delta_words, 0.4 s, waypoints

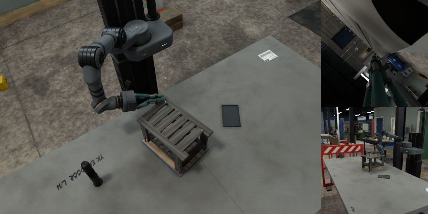R -83 1013 818, 93 26 27, -24 97 -7, 9. Base. Camera 1242, -7 80 60, 100 8 0

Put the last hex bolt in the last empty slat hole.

R down 6 close 1
